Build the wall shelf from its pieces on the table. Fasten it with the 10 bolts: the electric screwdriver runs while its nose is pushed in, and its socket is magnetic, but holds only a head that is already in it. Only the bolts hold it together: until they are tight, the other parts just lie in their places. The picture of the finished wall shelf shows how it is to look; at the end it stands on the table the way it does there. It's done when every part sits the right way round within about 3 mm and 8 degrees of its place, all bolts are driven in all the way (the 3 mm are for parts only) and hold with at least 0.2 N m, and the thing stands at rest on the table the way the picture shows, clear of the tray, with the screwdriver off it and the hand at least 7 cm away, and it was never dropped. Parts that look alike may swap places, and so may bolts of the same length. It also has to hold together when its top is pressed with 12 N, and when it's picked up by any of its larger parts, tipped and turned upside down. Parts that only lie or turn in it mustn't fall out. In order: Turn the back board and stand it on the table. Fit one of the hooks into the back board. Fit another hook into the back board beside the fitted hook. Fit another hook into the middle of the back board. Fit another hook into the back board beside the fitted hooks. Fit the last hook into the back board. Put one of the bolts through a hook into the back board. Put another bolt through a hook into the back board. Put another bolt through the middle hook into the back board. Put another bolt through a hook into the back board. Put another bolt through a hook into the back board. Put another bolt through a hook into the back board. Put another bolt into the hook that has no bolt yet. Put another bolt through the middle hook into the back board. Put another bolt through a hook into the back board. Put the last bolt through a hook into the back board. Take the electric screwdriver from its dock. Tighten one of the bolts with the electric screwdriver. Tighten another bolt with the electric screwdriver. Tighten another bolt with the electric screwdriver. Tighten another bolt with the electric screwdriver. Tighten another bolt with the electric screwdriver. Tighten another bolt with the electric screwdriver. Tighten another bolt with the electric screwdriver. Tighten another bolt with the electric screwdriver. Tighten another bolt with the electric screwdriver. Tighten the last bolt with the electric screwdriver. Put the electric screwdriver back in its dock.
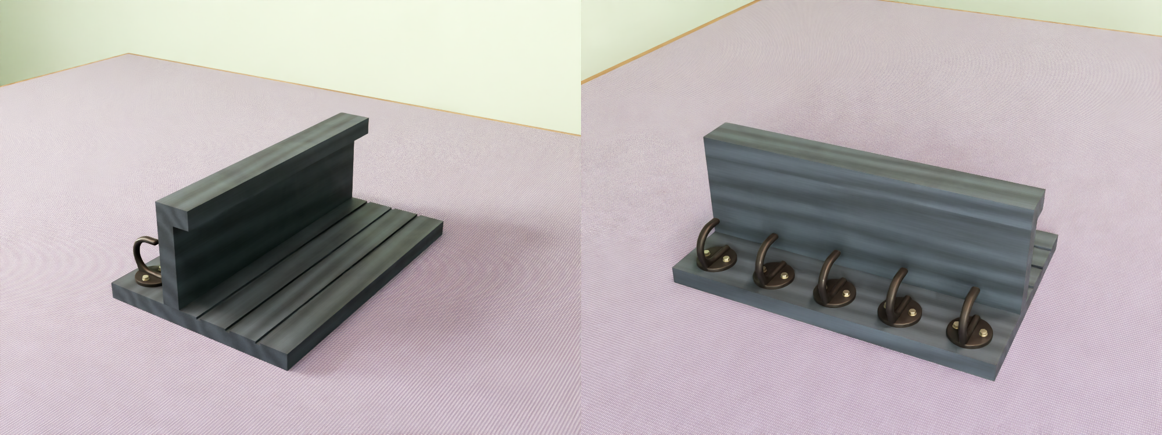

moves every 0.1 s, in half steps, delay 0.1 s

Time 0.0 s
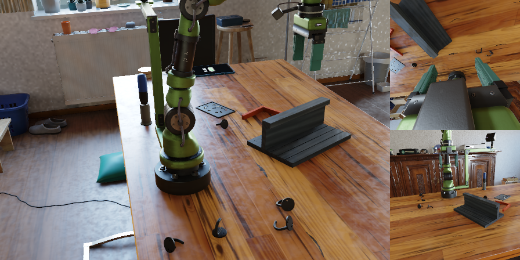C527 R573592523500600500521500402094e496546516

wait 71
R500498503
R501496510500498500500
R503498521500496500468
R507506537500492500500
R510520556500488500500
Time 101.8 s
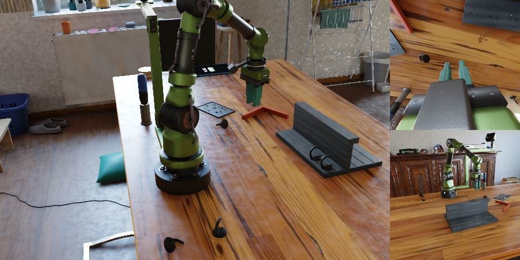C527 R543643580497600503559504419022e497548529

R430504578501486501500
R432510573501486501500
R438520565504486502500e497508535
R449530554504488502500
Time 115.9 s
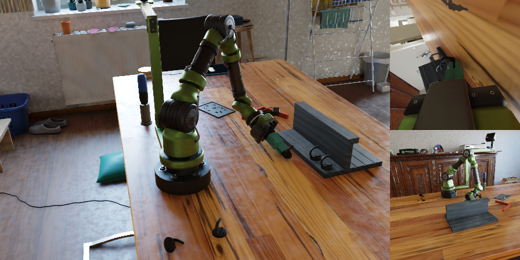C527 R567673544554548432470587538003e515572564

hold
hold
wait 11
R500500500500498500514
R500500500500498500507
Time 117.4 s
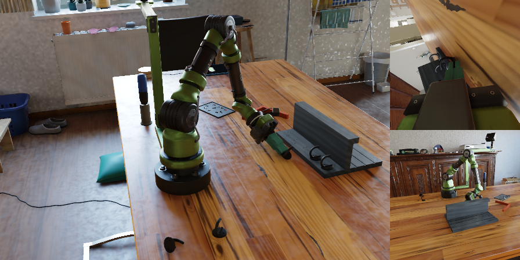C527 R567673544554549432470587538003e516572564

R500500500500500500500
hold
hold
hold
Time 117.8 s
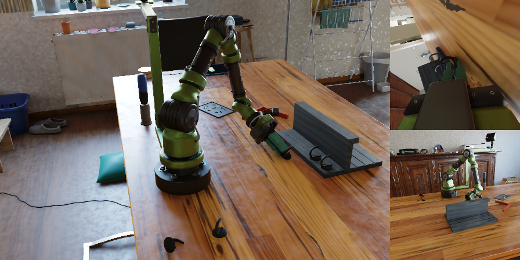C527 R567673544555549432470587538010e516572564

hold
R499500501
R498500504
R494500508
R490502512
R490500512
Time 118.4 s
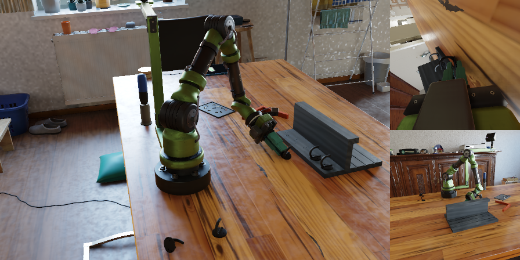C527 R566673545555549432470587538010e515572564

R491500511
R494498508503502500500
R494494505507506496500
R493490504516514491500
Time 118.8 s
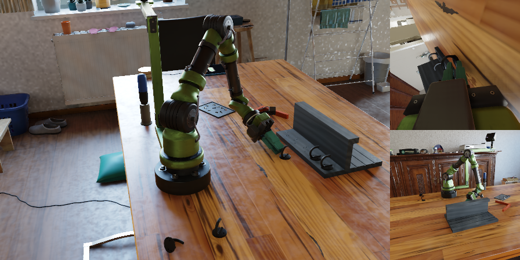C527 R564673547554549432470587540010e514572565

R490488501529522484514
R489486499541532479500
R486484497548542475500
R486482497551550473500
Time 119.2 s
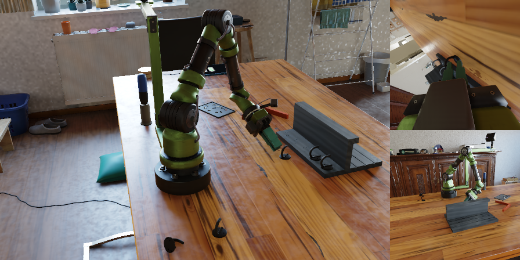C527 R562670548548559435491577563010e513567560

R486482497552552474500
R487484495551554475500
R490482492549558477500
R492482491548560478500
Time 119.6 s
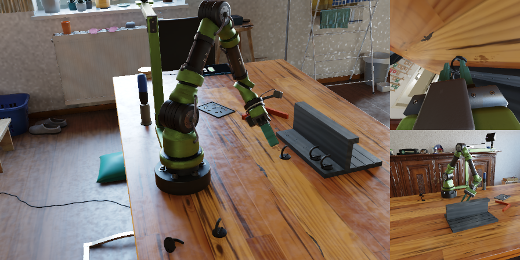C527 R559667547537574444533546582024e511559549

R495482491545562481500
R496482490542564481500
R498482489540564482500
R501482489539566486500
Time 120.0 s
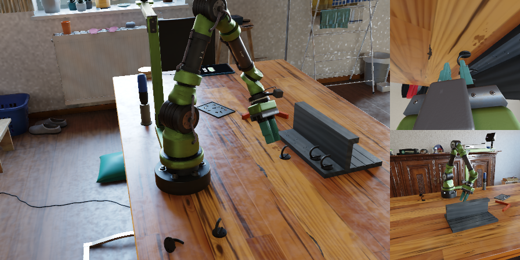C527 R557663545526586456573512567024e507553538

R506484489539568489500
R512486489536568492500
R516488491534568493500
R517492492533570494500
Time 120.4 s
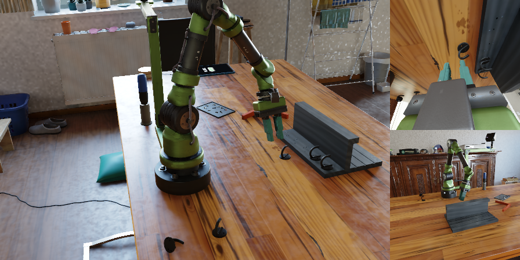C527 R559660542515595471597492524024e504550530

R519496494530572497500
R521498497528572498500
R523502498525574501500
R521506500524568502500
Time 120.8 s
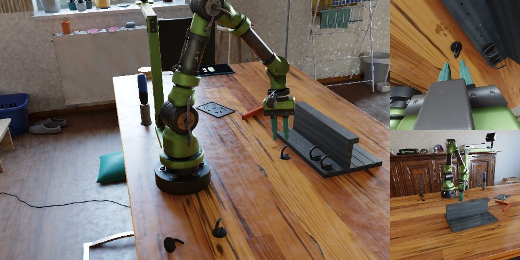C527 R563659541506599487595490469024e506550527

R515512502520558504500
R511516503514542503500
R507518502508526503500
R504514499504512502500
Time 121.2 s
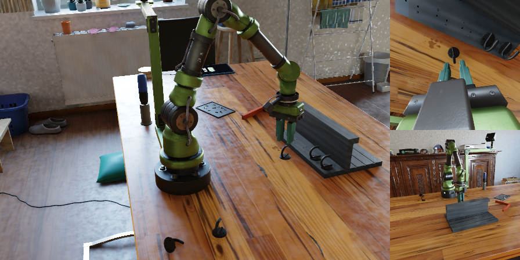C527 R566662542500600499576499435024e510551526

hold
hold
hold
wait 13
R500506503500498500500
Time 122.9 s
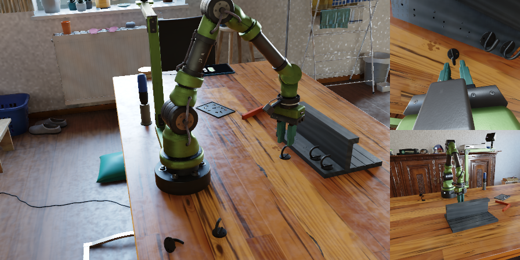C527 R566663542500600500574500432024e512552526

R498512504500494500500
R497522503500492500500
R499528501500492500500
R499526501
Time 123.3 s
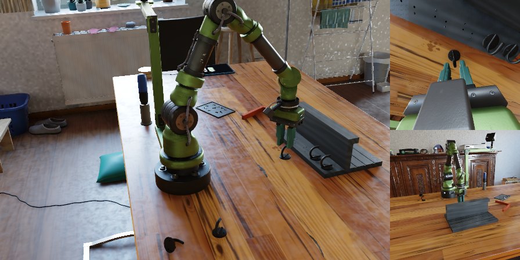C527 R566666542500600500577500436024e514552527

R499522501500498500500
R500512500
hold
hold
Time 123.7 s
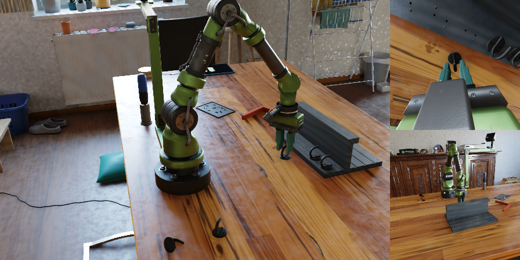C527 R566670542500600500578500437024e516554528

R500500500500500500476
hold
hold
hold
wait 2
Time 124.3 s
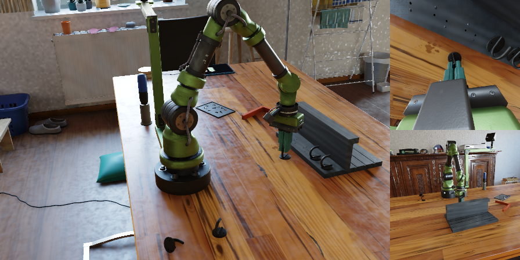C527 R566670542500600500578500437006e516554528

hold
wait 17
R500496500
R500488500
R508476503500508500500
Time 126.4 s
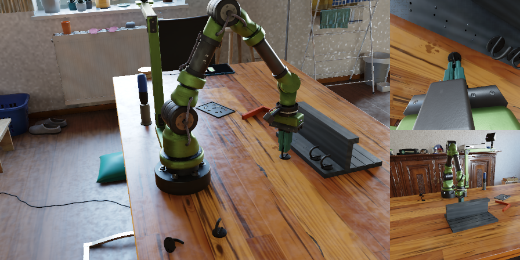C527 R566670542500600500578500437006e516554528

R517466506500520500500
R531462510500536500500
R543464515501548501500
R553476517501554501500
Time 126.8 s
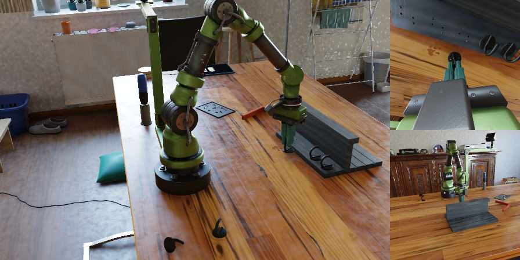C527 R570663543500600500568500426006e514553528

R556490517500554500500
R546506512500542500500
R534516507500528500500
R520520507500516500500
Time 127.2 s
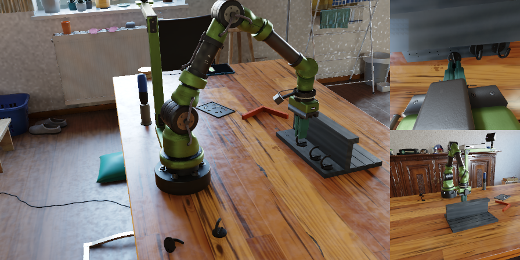C527 R580661547499600500537500407006e520557532

R510518505
R504512502
hold
hold
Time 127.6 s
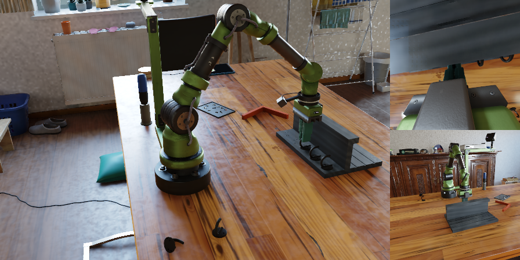C527 R583664548499600500530500405006e524559534

hold
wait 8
R499502499
R499504499
R499506499
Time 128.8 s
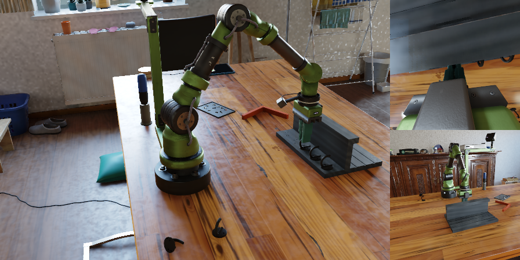C527 R583665547499600500530500405006e524559534

hold
R500502500
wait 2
R500504500
R500506500
R500508500
R500510500
R500512500
hold
